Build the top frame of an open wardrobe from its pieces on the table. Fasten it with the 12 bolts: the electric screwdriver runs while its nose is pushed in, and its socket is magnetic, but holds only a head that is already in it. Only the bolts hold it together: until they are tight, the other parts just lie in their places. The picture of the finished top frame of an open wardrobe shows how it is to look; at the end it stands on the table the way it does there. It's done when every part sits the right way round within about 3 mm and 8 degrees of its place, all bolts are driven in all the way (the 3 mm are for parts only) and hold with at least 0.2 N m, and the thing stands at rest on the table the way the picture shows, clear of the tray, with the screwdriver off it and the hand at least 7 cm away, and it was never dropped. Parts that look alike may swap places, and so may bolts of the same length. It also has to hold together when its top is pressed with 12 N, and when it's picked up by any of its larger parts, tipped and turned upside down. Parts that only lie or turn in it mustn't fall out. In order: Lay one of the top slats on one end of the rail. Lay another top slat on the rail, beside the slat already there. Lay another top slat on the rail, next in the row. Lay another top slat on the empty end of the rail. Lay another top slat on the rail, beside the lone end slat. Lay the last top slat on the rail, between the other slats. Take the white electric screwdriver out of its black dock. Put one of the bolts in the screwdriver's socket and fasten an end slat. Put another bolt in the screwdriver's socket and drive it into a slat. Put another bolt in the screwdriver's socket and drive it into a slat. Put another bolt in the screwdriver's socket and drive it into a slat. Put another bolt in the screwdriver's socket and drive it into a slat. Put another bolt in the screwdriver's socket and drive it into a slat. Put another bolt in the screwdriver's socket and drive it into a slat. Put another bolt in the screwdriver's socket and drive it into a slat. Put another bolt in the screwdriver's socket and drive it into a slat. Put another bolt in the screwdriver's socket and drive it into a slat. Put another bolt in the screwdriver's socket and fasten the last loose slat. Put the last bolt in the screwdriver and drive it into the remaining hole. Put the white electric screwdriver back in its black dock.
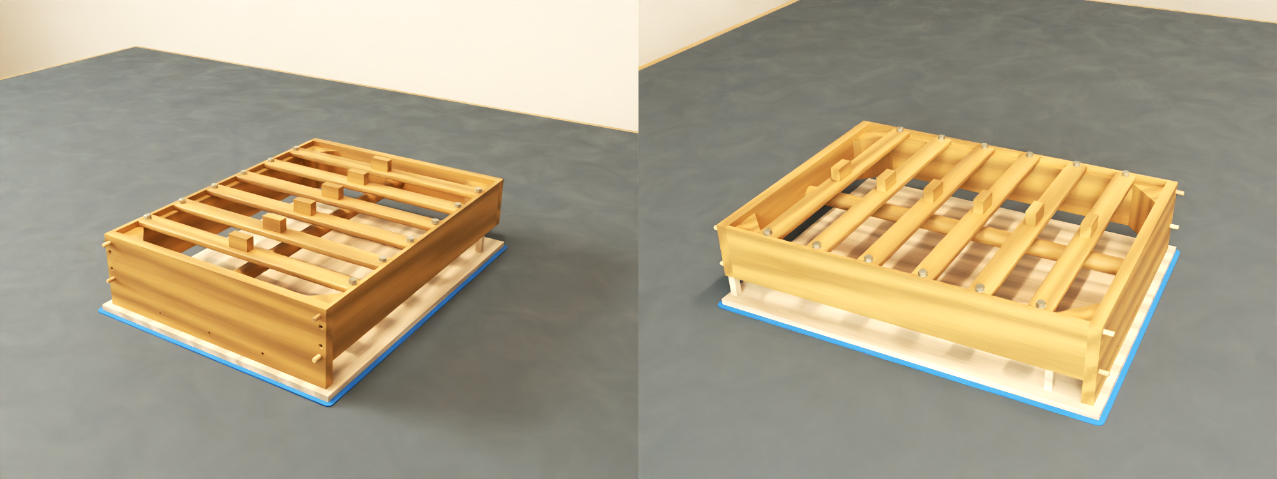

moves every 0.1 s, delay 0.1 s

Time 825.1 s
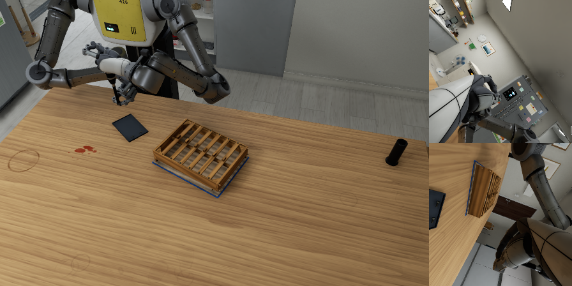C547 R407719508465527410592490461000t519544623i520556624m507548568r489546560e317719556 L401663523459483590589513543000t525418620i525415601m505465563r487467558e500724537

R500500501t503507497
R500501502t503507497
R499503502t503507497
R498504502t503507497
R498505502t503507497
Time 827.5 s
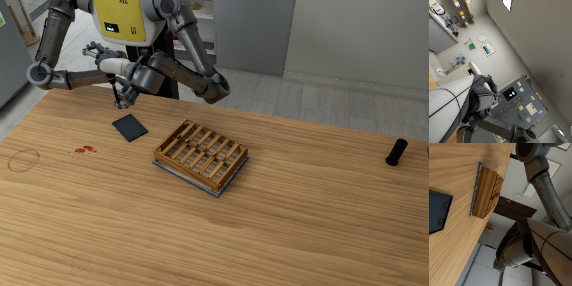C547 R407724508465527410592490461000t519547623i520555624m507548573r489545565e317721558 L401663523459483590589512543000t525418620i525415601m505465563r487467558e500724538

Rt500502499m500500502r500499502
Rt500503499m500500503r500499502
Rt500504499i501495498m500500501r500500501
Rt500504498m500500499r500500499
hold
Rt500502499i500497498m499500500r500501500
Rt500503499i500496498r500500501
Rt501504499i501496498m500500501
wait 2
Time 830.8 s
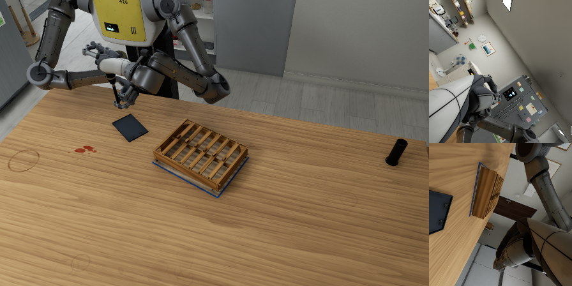C547 R407724508465527410592490461000t519546623i520556624m507547576r489544568e317721558 L401663523459483590589512543000t525418620i525415601m505465563r487467558e500724538

hold
hold
hold
hold
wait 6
R500501501501500500500 L501497501
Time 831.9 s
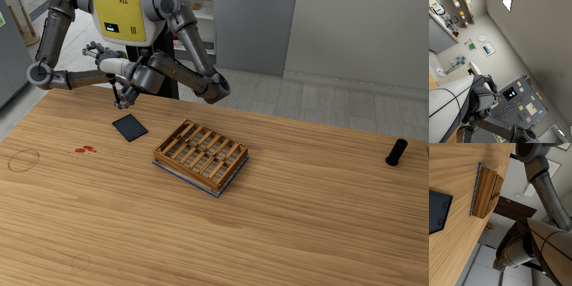C547 R407724508465527410592490461000t519546623i520556624m507547576r489544568e317721558 L401663523459483590589512543000t525418620i525415601m505465563r487467558e500724538

R500505501505500499500 L505493501499499500500
R500508501511500497500t500502499i500497499e499500500 L514493500499496500500
R500507501519500495500t500503499 L529500498500491500500
R501504499525500493500 L542508495500486500500e540502536
R502503499528500492500t500500499i500499498m500500502r500500501 L549513495499483500500
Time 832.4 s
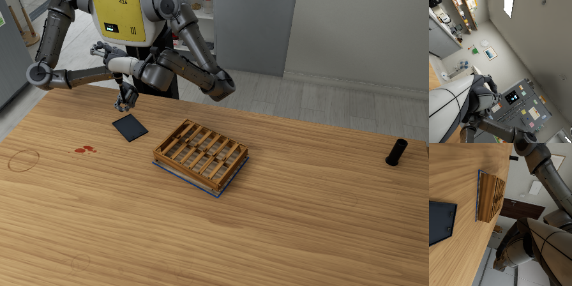C547 R407728508467545417591493460000t519546623i519556624m507547576r489544568e317721558 L409663522451483586585512551000t525418620i525415601m505465563r487467558e506724541

R501503499529500492500t500497499i500503499r500499503 L550516495499483500500
R499504499529500493500t499495500i499504500m500500502r500499503 L550517494500483500500
R499504498529500493500m500500502 L551516493500483500500
R499505497529499492500i500502500m500500502e499490493 L552516494499483500500
R500505497527497493500 L551516495499484500500
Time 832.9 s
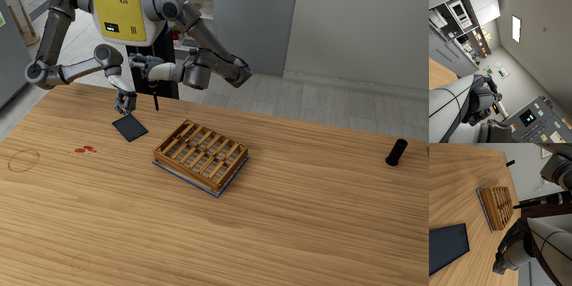C547 R408732507475584451591503458000t518542622i519559624m507547579r489543571e317719556 L434671517427483566565512575000t525418620i525415601m505465563r487467558e525727567

R499505497525492495500i500501500 L551516495499484500500
R500505498521486498500 L551515495500484500500
R500505499518481499500 L551516495500483500500
R500505500516477500500 L548517495499484500500
R500505499515475500500 L539517496499487500500
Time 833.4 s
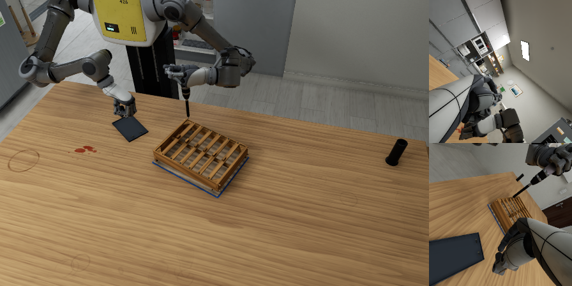C547 R409736507486598483598511482000t518541622i519560624m507547580r489543571e316711552 L461680513410483541539512591000t525418620i525415601m505465563r487467558e531730592

R500505499514474501500 L527517497499491500500e497505520
R500506499514474501500 L513517499
R501505500511473501500 L504515500500499500500
R501506500506472501500 L500509501500500500500
R501506501502471500500
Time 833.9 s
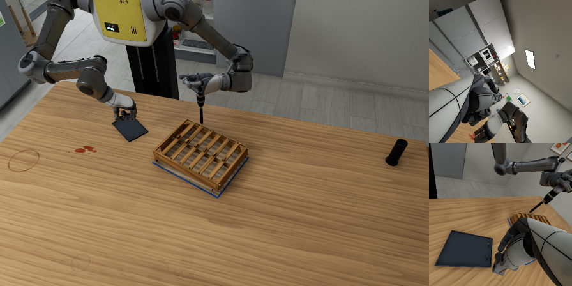C547 R410739507487599499594512531000t518541622i519560624m507547580r489543571e321702545 L470689511406483530528513595000t525418620i525415601m505465563r487467558e529733602

R501506502501471500500
R500505502500471500500
R501506502500471500500
R500506502500471500500e522482491
R500506502500471501500e522477490 L499499501500500499500
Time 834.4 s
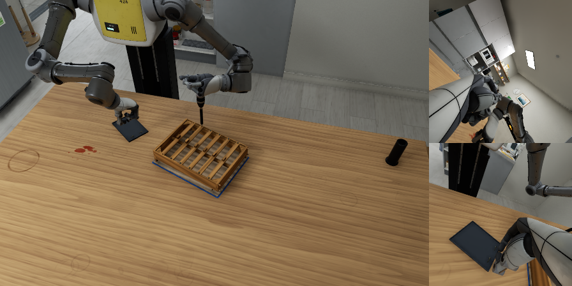C547 R410743507490599494566512574000t518541622i519560624m507547580r489543571e332697541 L470689511406483530528513595000t525418620i525415601m505465563r487467558e529733602

R500505502499471501500e522474490
R501506502500471500500e523473491
R500506501500471500500e524477494
R500506501500471500500e526479496
R500506502499471500500e525483497
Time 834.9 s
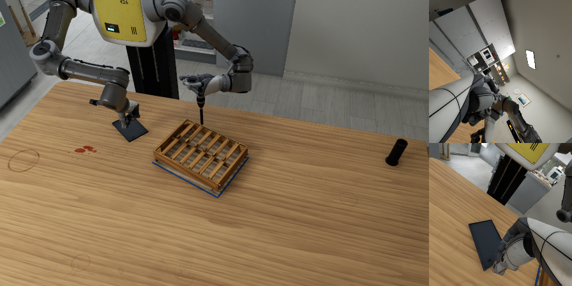C547 R411747507494599489520512597000t518541622i519560624m507547580r489543571e342685537 L470689511406483530529513595000t525418620i525415601m505465563r487467558e529733602

R501506502499471500500e525482498
R500506502500471500500e524486499
R501505502500470500500
R500506502500471500500e520492500
R500505501499475501500e518488500
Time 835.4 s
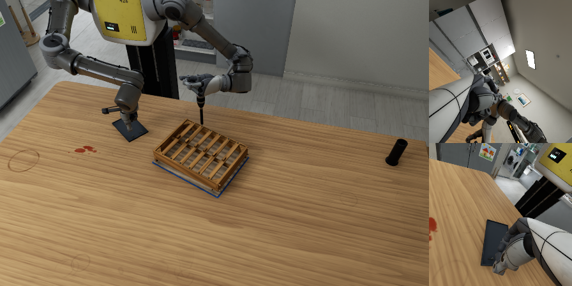C547 R412750507501599487468512594000t518541622i519560624m507547580r489543571e352678536 L470689511406483530529513595000t525418620i525415601m505465563r487467558e529733602

R500503501499480501500
R500501502500489500500
R499500501500496500500
hold
hold
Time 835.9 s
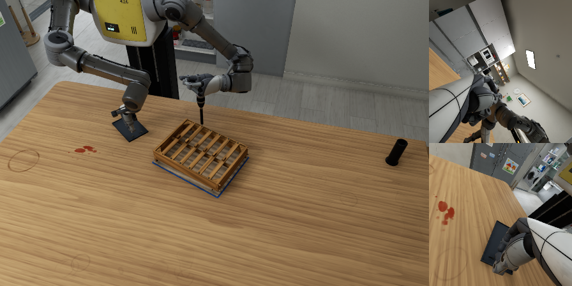C547 R412752507503599487447512584000t518541622i519560624m507547580r489543571e356675536 L470689511406483530529513595000t525418620i525415601m505465563r487467558e529733602

hold
hold
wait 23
L498499502
L498500502
L498500502
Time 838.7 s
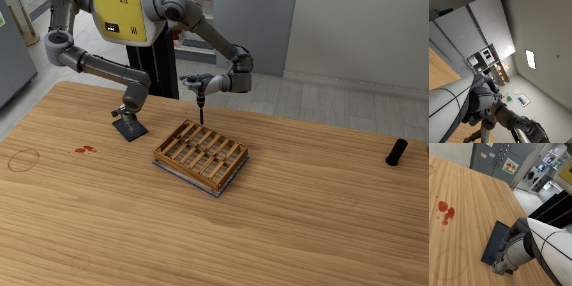C547 R412752507503599487447512584000t518541622i519560624m507547580r489543571e357675536 L470689511406483530529513595000t525418620i525415601m505465563r487467558e529733602

L499500502
L499500502
L499500502
L499500502
L499500502
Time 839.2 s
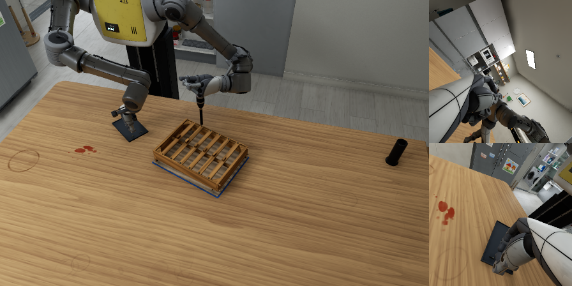C547 R412752507503599487447512584000t518541622i519560624m507547580r489543571e357675536 L470690511406483530528513595000t525418620i525415601m505465563r487467558e529734602

L499500501
L499500501
hold
hold
hold
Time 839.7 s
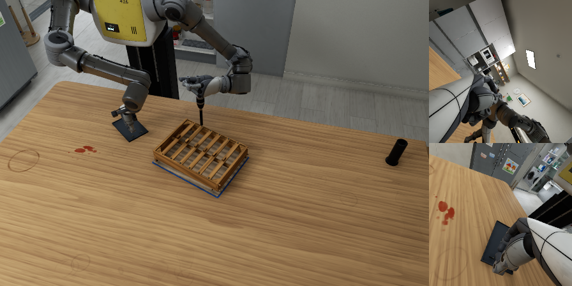C547 R412752507503599487447512584000t518541622i519560624m507547580r489543571e357675536 L470691511406483530529513595000t525418620i525415601m505465563r487467558e528734603

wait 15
L499499501
L500500501
L501500500
hold
hold
hold
hold
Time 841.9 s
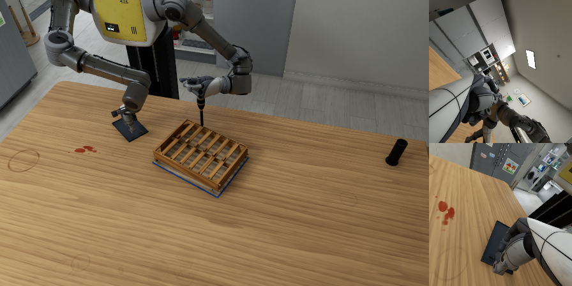C547 R412752507503599487447512584000t518541622i519560624m507547580r489543571e357675536 L470691510406483530529513595000t525418620i525415601m505465563r487467558e528734602

L499498502
hold
L498498502
L498499502
hold
L499500502
hold
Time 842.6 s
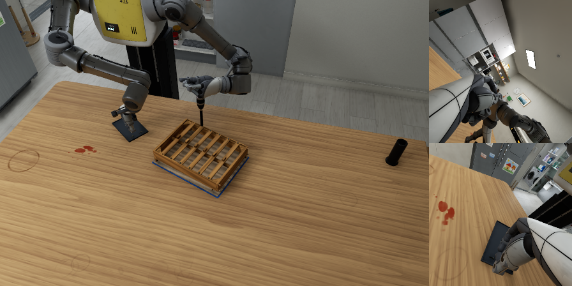C547 R412752507503599487447512584000t518541622i519560624m507547580r489543571e357675536 L470691511406483530529513595000t525418620i525415601m505465563r487467558e528734603

L499500501
L499500501
hold
L499500502
hold
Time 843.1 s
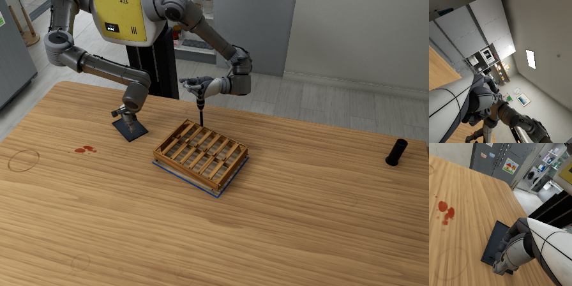C547 R412752507503599487447512584000t518541622i519560624m507547580r489543571e357675536 L470692511406483530529513595000t525418620i525415601m505465563r487467558e528734603

hold
hold
hold
hold
hold
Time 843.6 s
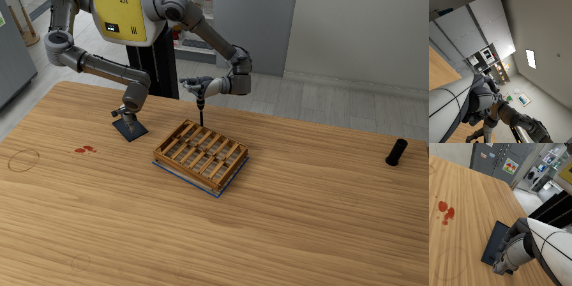C547 R412752507503599487447512584000t518541622i519560624m507547580r489543571e357675536 L470692511406483530529513595000t525418620i525415601m505465563r487467558e528734603

hold
hold
hold
hold
hold
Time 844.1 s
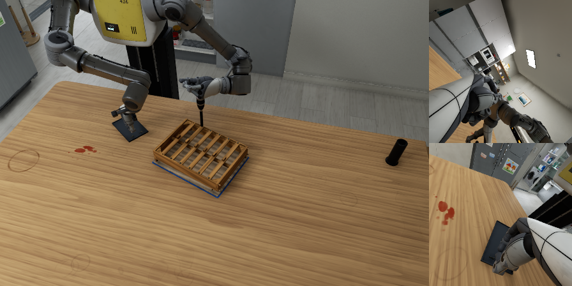C547 R412752507503599487447512584000t518541622i519560624m507547580r489543571e357675536 L470692511406483530529513595000t525418620i525415601m505465563r487467558e528734603

hold
hold
hold
hold
hold
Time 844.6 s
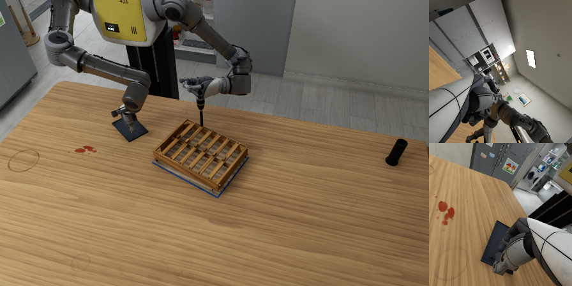C547 R412752507503599487447512584000t518541622i519560624m507547580r489543571e357675536 L470692511406483530529513595000t525418620i525415601m505465563r487467558e528734603

hold
hold
hold
hold
hold
